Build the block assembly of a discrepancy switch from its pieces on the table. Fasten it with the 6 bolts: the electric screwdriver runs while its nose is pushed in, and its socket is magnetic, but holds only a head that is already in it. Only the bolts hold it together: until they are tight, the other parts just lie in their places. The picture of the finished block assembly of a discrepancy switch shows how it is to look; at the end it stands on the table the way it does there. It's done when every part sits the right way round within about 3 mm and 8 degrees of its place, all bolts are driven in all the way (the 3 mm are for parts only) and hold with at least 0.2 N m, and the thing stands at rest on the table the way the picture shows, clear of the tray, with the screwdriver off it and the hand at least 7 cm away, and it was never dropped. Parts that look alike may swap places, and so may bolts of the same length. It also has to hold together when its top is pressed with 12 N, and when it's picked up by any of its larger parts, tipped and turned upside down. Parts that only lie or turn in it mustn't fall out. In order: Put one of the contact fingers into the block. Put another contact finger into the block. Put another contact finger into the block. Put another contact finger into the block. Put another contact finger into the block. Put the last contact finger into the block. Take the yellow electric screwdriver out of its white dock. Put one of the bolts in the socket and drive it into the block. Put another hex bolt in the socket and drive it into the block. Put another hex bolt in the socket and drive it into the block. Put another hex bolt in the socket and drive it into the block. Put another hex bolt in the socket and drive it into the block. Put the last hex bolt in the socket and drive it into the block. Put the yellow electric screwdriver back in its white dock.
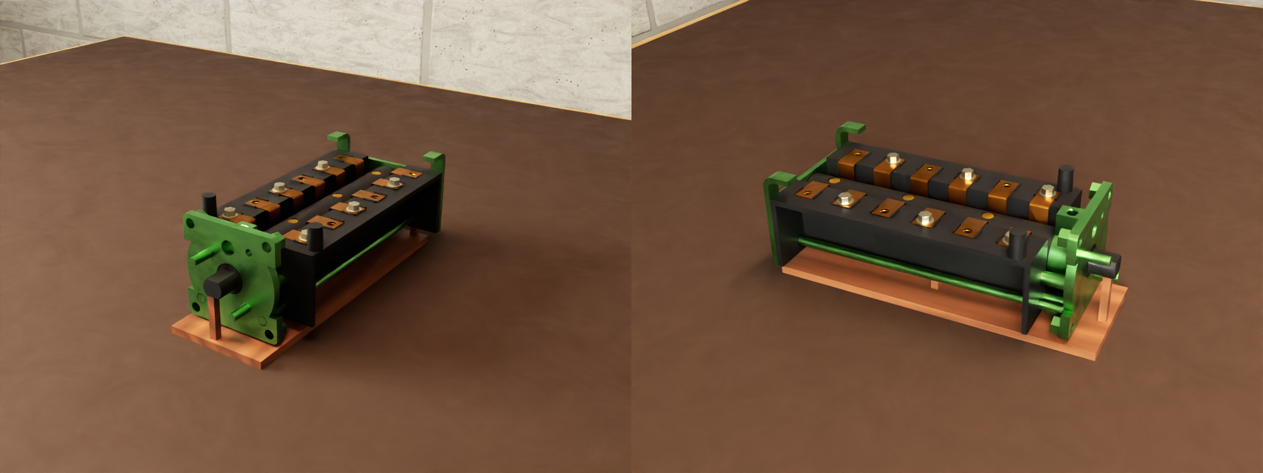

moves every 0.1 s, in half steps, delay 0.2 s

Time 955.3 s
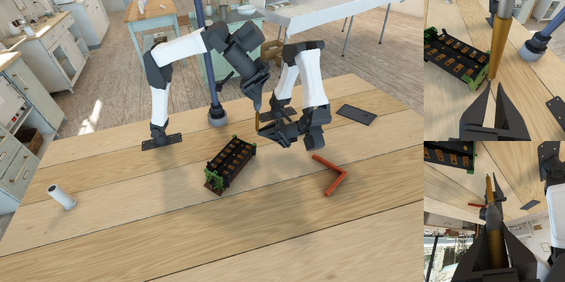C544 R529605399563577487521500598029 L531645407418555517527512595016

R439482400495528489500
R434486404494528487500
R439492415494526487500
R447498429495522489500
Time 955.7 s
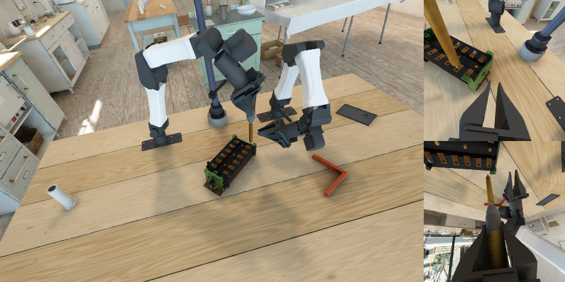C544 R518606384560577477536500593029 L531645407418555517527512595016

R465500450493516490500
R482498469
R496490482
R505482487
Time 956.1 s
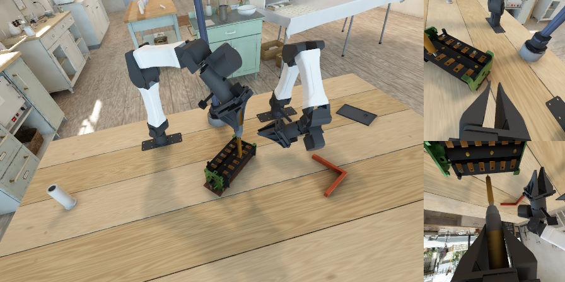C544 R509610373556577470548500588029 L531645407418555517527512595016

hold
hold
hold
hold
